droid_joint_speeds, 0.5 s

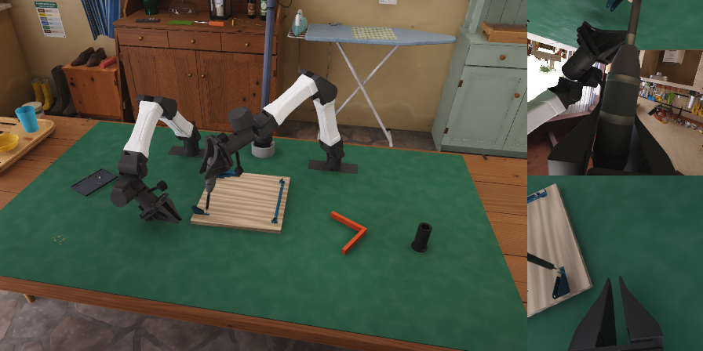R joints -4 41 83 46 46 104, 538 -182 54, 16 69 -70, 97 -24 -1, 12. L joints 47 17 102 -12 91 0, 447 -106 180, 67 -69 -29, 72 70 1, 35. Camera 1441 267 916, -80 -15 -58, -18 98 0

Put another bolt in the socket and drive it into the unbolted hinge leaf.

[-0.01, 0.02, -0.03, -0.01, 0.01, 0.02, 0.83, -0.02, 0.01, 0.06, -0.08, -0.01, 0.00, 0.67]
